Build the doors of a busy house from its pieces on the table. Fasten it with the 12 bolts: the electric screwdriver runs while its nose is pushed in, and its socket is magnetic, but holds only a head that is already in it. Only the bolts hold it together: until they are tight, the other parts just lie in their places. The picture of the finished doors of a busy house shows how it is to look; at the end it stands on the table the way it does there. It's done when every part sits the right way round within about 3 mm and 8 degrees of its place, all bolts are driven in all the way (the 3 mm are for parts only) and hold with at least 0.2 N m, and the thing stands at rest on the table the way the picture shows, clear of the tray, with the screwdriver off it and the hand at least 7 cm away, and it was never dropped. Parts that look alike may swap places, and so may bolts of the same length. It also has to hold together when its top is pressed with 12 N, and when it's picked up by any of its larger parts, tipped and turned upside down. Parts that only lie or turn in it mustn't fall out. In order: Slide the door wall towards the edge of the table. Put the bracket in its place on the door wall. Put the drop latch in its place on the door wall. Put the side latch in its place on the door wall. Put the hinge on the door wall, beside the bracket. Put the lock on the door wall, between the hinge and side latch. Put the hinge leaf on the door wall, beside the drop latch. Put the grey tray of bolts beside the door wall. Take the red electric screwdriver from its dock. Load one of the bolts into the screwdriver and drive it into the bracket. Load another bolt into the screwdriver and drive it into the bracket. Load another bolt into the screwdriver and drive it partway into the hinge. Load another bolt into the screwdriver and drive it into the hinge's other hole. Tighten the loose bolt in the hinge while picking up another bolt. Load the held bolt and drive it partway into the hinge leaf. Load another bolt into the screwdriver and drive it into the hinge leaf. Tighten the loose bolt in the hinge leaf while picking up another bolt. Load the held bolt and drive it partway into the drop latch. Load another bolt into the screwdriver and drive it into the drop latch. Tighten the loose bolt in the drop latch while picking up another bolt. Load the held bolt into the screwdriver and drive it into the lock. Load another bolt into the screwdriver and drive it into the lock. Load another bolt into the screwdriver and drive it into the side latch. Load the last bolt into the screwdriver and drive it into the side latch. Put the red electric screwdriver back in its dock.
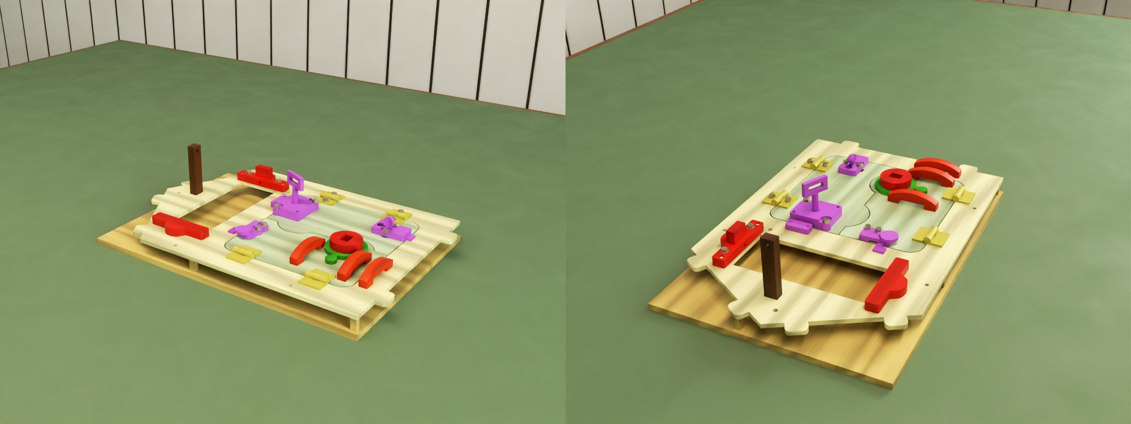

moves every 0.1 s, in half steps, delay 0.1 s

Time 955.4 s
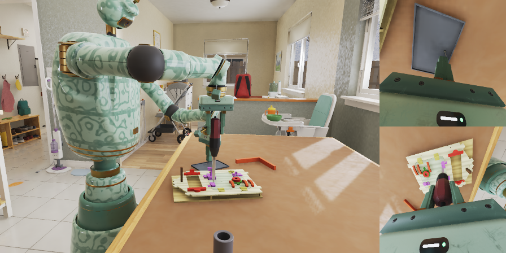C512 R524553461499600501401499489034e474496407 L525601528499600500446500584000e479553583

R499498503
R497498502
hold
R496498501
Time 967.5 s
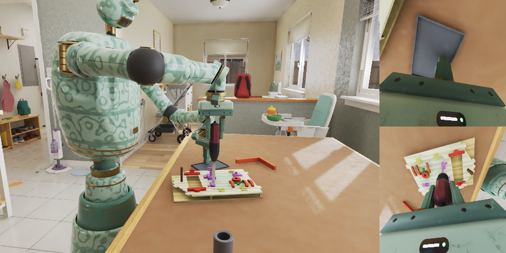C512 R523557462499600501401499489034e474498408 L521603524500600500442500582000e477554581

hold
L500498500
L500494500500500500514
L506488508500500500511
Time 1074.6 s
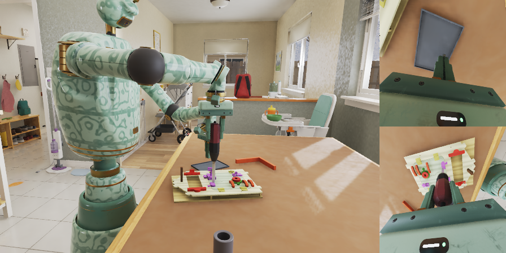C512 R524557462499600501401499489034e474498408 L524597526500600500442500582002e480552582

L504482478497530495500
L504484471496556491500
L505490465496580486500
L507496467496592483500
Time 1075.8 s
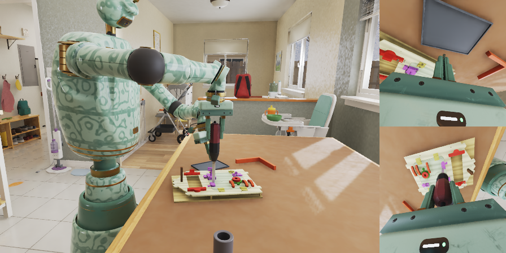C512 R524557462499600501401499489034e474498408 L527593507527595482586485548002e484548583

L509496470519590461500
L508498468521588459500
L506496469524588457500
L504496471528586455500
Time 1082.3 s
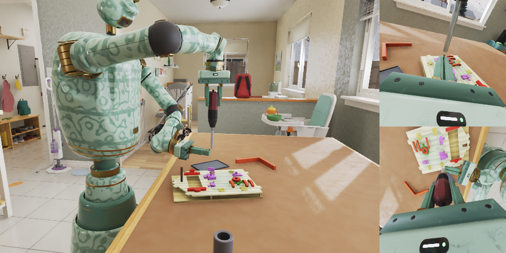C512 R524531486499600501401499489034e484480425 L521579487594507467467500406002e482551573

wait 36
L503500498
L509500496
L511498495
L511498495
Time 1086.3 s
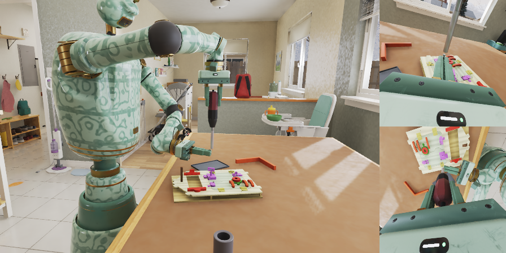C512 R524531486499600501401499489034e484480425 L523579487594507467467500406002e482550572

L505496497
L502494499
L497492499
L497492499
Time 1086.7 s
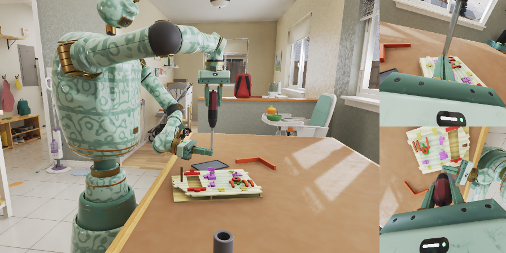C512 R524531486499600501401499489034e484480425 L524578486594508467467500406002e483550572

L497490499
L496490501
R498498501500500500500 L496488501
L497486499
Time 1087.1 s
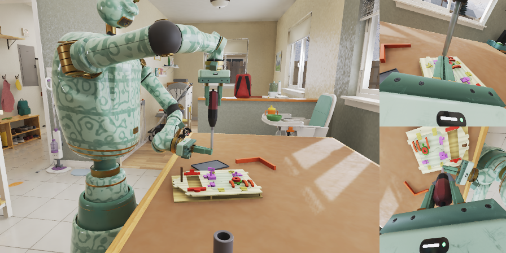C512 R524531486498600501401498489034e484479425 L524578486594508467467500406002e483550572

R500502500 L500488500
L500490500
hold
hold
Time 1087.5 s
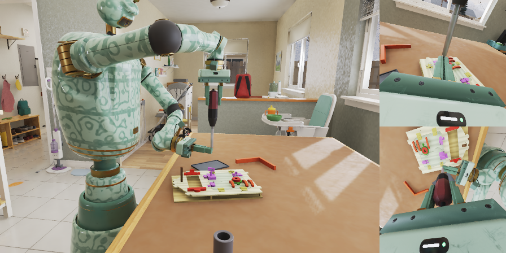C512 R524530486498600501401498489034e484479426 L524577486594508467467500406002e483549572

hold
hold
hold
hold
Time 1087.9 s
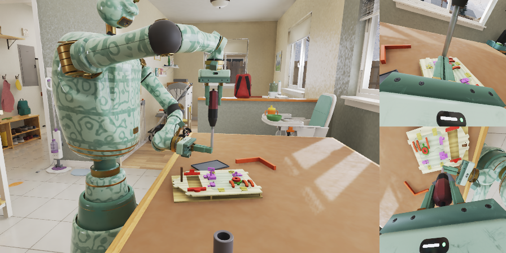C512 R524530486498600501401498489034e484479425 L524576486594508467467500406001e483549572

hold
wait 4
L498492501
hold
L500492500
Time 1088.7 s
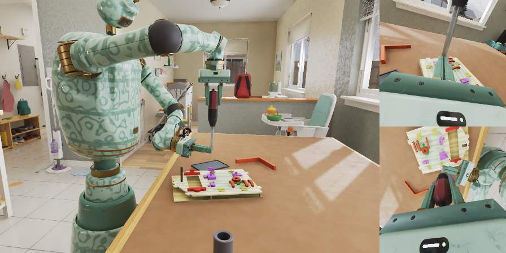C512 R524530486498600501401499489034e484479425 L524576486594508467467500406001e483549572

hold
R497504499 L498494501
hold
hold
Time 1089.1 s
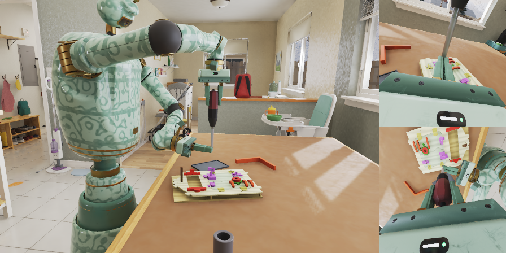C512 R524530486499600501401499489034e484479425 L524576486594508467467500406002e484549572

hold
hold
hold
hold
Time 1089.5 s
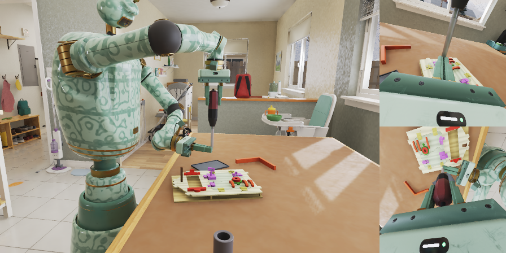C512 R524530486499600501401499489034e484479425 L524576486594508467467500406002e484549573

hold
hold
hold
hold
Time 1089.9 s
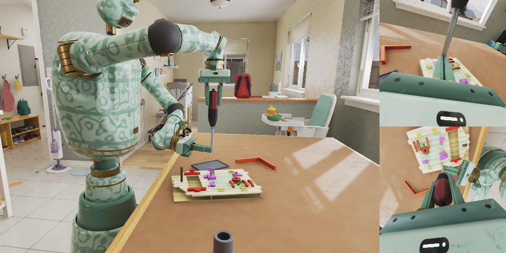C512 R524530486499600501401499489034e484479425 L524576486594508467467500406002e484549573

hold
hold
L500496500499498498515
L500496500501498497514e504496495
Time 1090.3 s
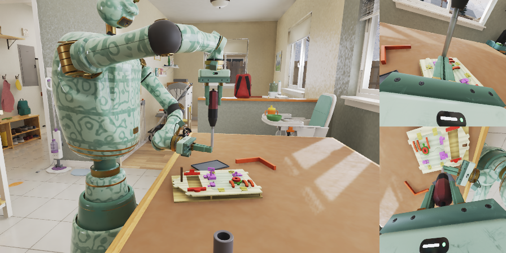C512 R524530486499600501401499489034e484479425 L524576486594508467467500406002e484549573

hold
R500492500
R500486500 L494500502
R500480493 L488500503
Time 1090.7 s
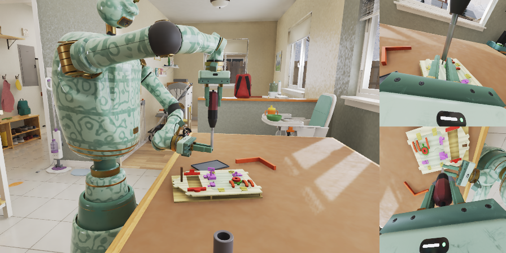C512 R524531486499600501401499489034e484479425 L524575486594507468467500405016e484549572

R498478482 L484500506499502503493
R498488458 L486502504504506509500
R498504432 L494506502509512518492
R497524413 L506514498517520529500
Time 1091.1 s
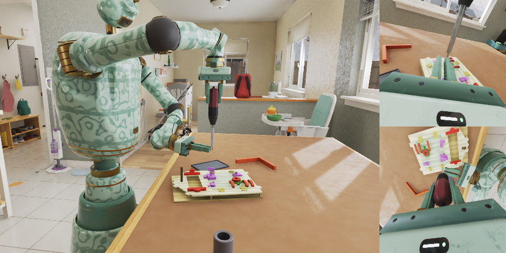C512 R524529480499600501401499489034e481479419 L521576487593512465465500406000e485548575

R497536406 L517520493522528540500
R499544419 L522520493525532544500
R500552440 L521518496523532542500e562412524
R500558464 L515514497519528535500
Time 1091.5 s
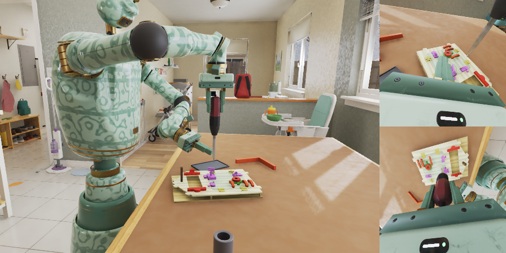C512 R524536464499600501401499489034e475484409 L524579486580538454449503414000e494538580

R499562484500500500500 L511510498512520525500
R498552497 L506504498507510514500
R497538499
R497518499
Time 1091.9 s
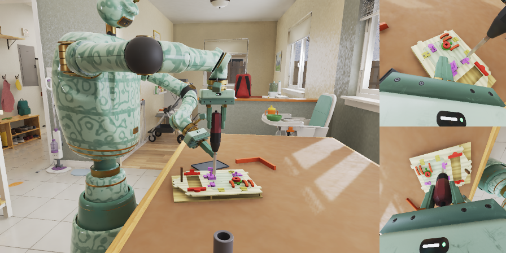C512 R524549459499600501401499489034e473494406 L527582485564557448437500422000e501526581

hold
R498498501
hold
hold
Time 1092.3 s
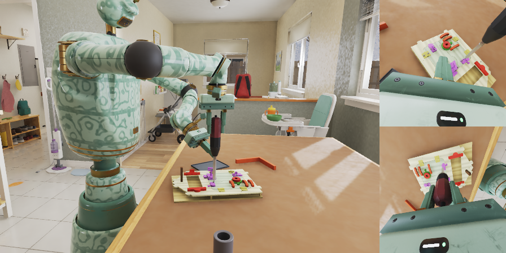C512 R524551459499600501401499489034e473494406 L527582485564557448437500422000e501526581

hold
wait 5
R500500500
R500502500
R498506501
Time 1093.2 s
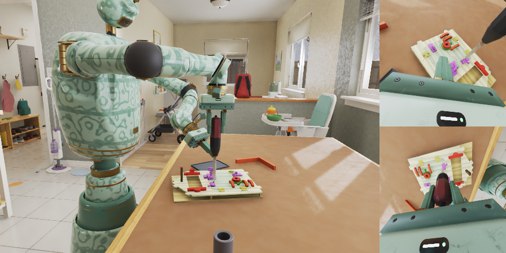C512 R524552459499600501401499489034e473494406 L527582485564557448437500422000e501526581

R498506501
R498506501
R500496500
hold
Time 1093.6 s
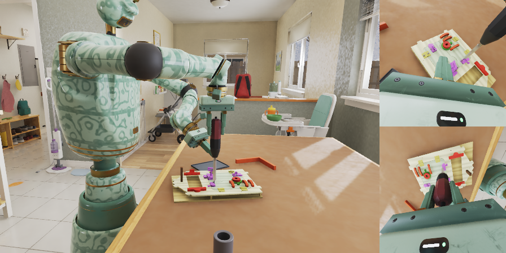C512 R524553459499600501401499489034e473495406 L527582485564557448437500422000e501526581

hold
hold
hold
hold
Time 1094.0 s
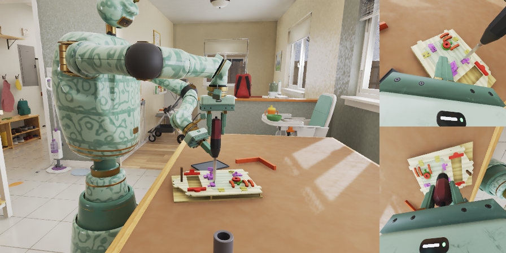C512 R524552459499600501401499489034e473495406 L527582485564557448437500422000e501526581

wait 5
R497498502
R495498503
R494500502
hold
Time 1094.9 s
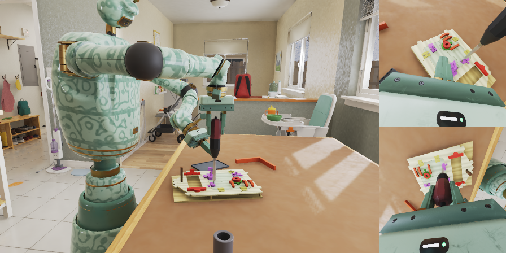C512 R524553459499600501401499489034e473495406 L527582485564557448437500422000e501526581

hold
R499496498
R501498497
hold
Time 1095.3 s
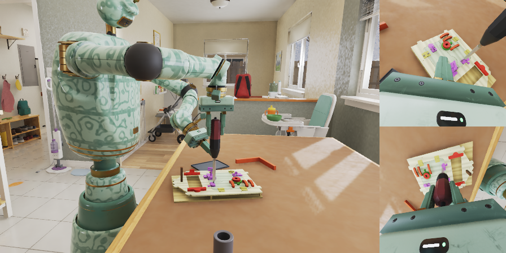C512 R524553459499600501401499489034e473495406 L527582485564557448437500422000e501526581

R500500500
R501500502
hold
R499498503
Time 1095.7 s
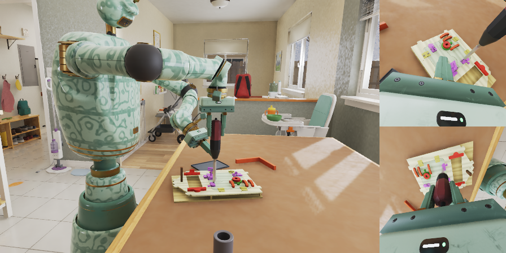C512 R524554459498600501401499489034e473496406 L527582485564557448437500422000e501526581

R498500504
hold
R497500502
hold
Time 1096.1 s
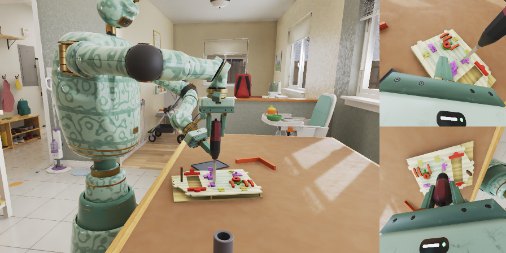C512 R524554459499600501401499489034e473496407 L527582485564557448437500422000e501526581

R496500501
R497500499
R499500498
hold
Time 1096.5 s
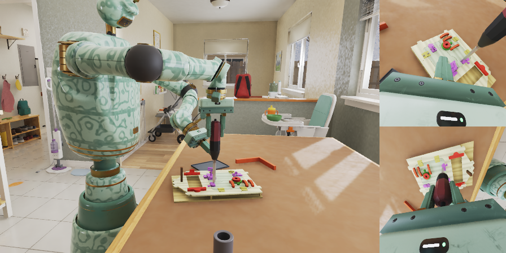C512 R524555459499600501401499489034e473496406 L527582485564557448437500422000e501526581

hold
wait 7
R498502501
R498504501
R498506501
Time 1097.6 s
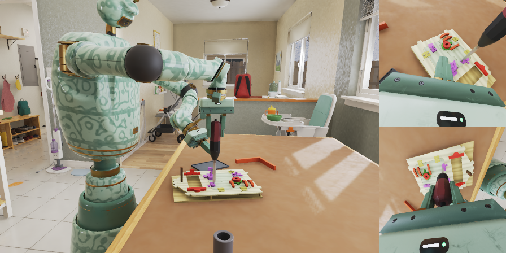C512 R524555459499600501401499489034e473496406 L527582485564557448437500422000e501526581

R500506500
hold
R498506501
hold
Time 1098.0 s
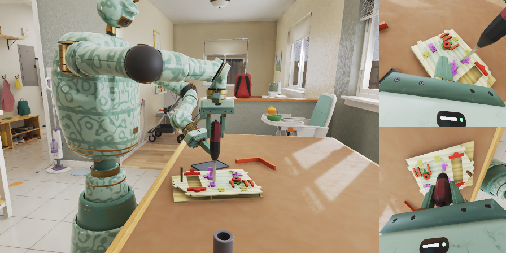C512 R524555459499600501401499489034e473497406 L527582485564557448437500422000e501526581

R498506501
R500506500
hold
R498506501
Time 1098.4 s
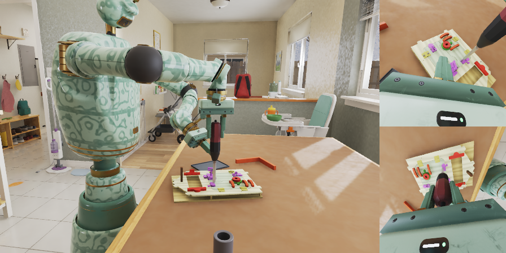C512 R524555459499600501401499489034e473497407 L527582485564557448437500422000e501526581

R498506501
hold
hold
hold
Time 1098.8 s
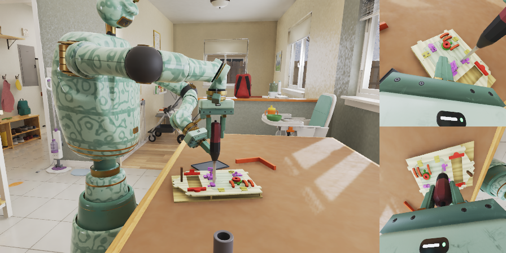C512 R524556459499600501401499489034e473497407 L527582485564557448437500422000e501526581

hold
hold
R498506501
R498508501
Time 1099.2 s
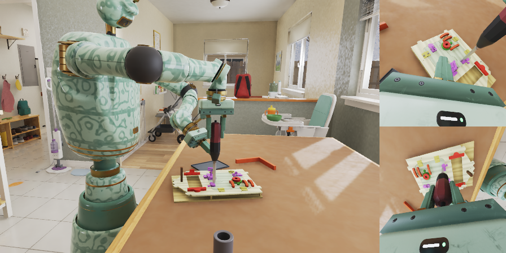C512 R524556459499600501401499489034e473497407 L527582485564557448437500422000e501526581

hold
hold
hold
L500500500
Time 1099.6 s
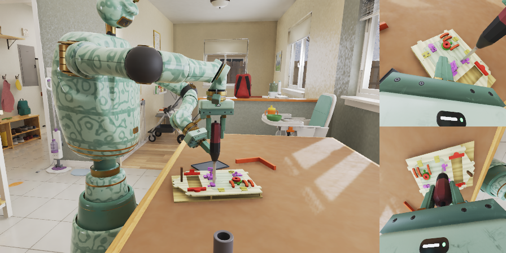C512 R524556459499600501401499489034e473497407 L527582485564557448437500422000e501526581

L507510496
R500508500 L514524488
L524540479
L533552471499502503500
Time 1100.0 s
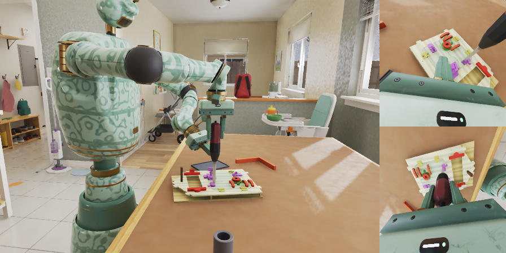C512 R524556459499600501401499489034e473497407 L529585484564557448437500422000e501527580

L538550467
R497506499 L538540470
L527530479
L515524487
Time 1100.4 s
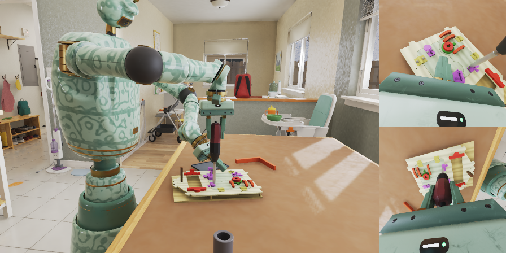C512 R524556459499600501401499489034e473497407 L536594477563557448436499423000e499530571

R498506501 L508520494
L504518499
R498508501 L501514502
L498510501
